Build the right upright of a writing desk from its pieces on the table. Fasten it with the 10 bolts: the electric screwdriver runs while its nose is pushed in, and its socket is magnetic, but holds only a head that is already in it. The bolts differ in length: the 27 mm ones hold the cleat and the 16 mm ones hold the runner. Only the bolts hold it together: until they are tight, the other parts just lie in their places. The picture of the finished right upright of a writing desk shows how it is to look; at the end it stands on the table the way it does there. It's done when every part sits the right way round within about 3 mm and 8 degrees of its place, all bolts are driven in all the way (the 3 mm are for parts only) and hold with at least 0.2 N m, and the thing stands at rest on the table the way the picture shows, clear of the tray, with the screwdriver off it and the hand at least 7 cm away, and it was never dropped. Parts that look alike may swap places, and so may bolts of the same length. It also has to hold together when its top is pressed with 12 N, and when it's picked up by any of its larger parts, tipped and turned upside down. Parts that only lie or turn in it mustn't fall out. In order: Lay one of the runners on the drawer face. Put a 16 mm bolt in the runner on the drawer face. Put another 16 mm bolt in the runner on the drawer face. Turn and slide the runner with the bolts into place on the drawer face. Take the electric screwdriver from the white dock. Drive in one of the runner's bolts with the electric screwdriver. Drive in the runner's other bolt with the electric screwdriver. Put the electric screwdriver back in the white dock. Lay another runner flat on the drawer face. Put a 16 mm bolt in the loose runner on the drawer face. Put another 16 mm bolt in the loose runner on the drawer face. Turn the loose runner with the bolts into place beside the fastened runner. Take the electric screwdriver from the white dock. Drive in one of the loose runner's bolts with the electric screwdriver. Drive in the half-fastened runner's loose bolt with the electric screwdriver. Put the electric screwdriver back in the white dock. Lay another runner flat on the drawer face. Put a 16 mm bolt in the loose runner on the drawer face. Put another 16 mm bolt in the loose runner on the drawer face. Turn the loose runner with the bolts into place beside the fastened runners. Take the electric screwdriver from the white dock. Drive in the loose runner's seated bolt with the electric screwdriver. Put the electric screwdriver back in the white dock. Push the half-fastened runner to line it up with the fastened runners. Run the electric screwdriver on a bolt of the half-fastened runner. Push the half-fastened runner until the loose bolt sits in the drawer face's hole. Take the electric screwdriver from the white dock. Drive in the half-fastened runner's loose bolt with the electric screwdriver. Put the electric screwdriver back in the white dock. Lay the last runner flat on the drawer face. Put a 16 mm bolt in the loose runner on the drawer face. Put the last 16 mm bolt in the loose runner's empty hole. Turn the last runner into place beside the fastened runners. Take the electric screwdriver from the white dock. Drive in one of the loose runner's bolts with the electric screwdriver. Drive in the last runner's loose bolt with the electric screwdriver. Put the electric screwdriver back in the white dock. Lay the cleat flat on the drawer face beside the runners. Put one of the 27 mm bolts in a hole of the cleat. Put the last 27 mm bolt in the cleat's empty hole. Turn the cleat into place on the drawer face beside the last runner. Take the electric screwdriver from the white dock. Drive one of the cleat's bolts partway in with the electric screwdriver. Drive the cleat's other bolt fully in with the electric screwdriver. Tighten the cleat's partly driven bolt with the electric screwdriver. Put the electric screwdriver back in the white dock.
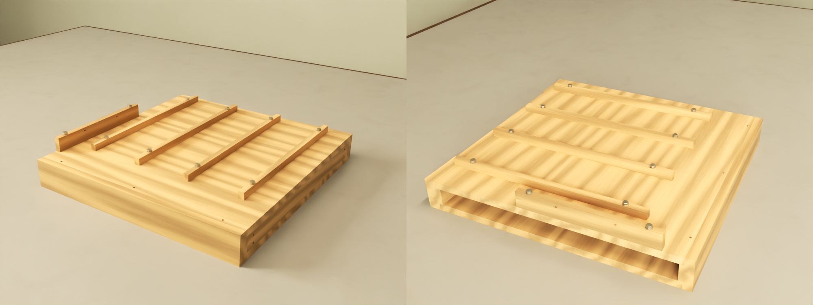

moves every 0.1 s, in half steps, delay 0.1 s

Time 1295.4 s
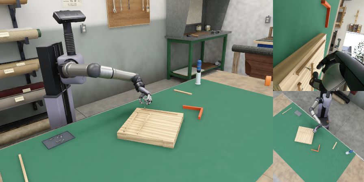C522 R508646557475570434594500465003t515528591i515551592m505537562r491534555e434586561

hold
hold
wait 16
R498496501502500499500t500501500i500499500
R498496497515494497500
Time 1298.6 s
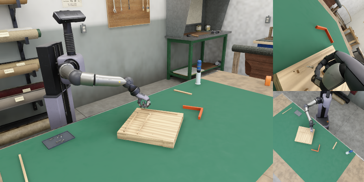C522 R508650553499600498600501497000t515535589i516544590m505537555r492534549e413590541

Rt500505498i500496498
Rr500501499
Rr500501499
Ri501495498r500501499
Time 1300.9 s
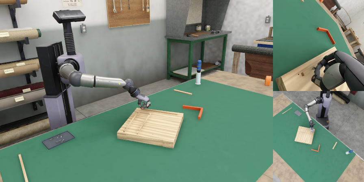C522 R508652555500600500600500497000t514535590i516544591m505538553r491536547e412592541

R499466496487504502500i502487491m500500501
R500466500472510506500t502508495i501492494m500499503r500499503
R499474508460516509500t501500499i500500499m500498506r500499504
R499480513450520509500t501495501i499505501m500499505r500497506
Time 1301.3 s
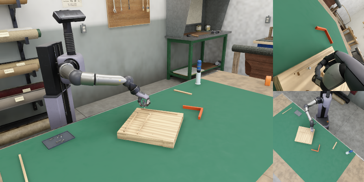C522 R508648554498600492600501494000t514536589i516543591m505537555r492536549e413590541

R502484516445522510500t501494501i499506501r500498506
R502488516443524510500m500500502r500499504e556482543
R503488518443524510500t500496500i499503500m500500502
R503488518443524510500t500498500
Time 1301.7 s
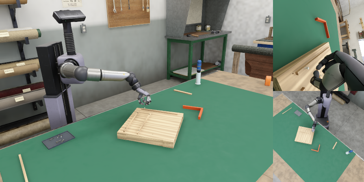C522 R507646555489593465598504482000t515531590i515549592m505536559r492533555e420586546

R503488518443524510500t500498500i500502500m500500502
R502490516445522510500m500500502e562498561
R501492514454518509500
R500496510469512505500
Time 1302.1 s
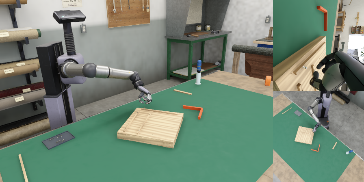C522 R508644557479578441595502468002t515528590i515551592m505536562r492533555e430585555

hold
hold
hold
hold
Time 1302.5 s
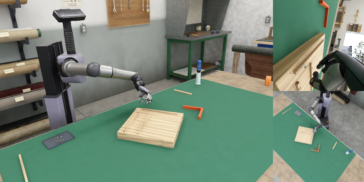C522 R508644557475571434594500465003t515528590i515551592m505536562r492533555e434585560

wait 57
E492500
E468500
E435501
E404501
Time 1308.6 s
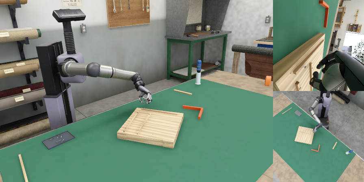C522 R508644557475571434594500465003t515528590i515551592m505536562r492533555e434585560

E387502
E388502
E408502
E442501
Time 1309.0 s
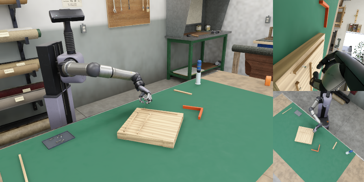C522 R508644557475571434594500465003t515528590i515551592m505536562r492533555e434585560

hold
hold
hold
hold
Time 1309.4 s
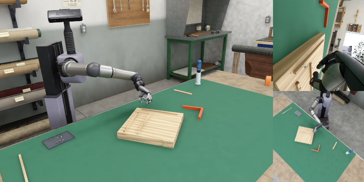C522 R508644557475571434594500465003t515528590i515551592m505536562r492533555e434585560

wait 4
R491498495502496499500
R470496481513490497500
R443494464524482494500
R417494447538472491500
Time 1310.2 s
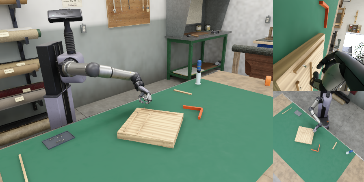C522 R507644556477572435594500467003t515528590i515551592m505536562r492533555e432585558

R399492438544466491500
R389490435546464490500
R387490434544466491500
R385490436539470492500
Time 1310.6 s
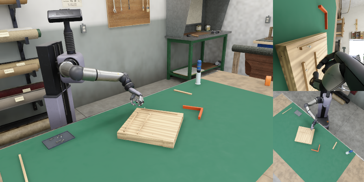C522 R493643547489585449598502482003t515528590i515551592m505536562r492533555e410584540

R383492433535474495500
R384492431532478498500
R384492429527480499500
R387492428525482499500e361558516
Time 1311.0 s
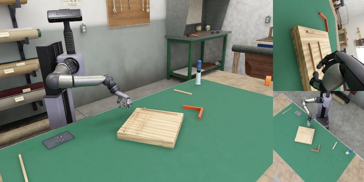C522 R475642537499594466600501498003t515528590i515551592m505536562r492533555e381592532

R387494428525482500500
R387494428522482502500
R387494428522482502500
R387496428522482502500
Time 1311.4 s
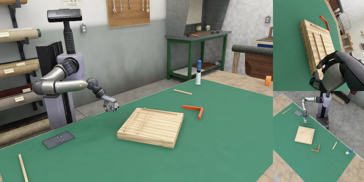C522 R458642526501598480600500508003t515528590i515551592m505536562r492533555e360601535

R387496428520484503500
R387498426520484503500
R393496430518484503500
R403496437518486503500
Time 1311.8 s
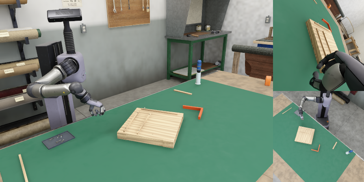C522 R440641514502600491599500517003t515528590i515551592m505536562r492533555e349607540

R424496451514488504500
R452498470
R477498486
hold
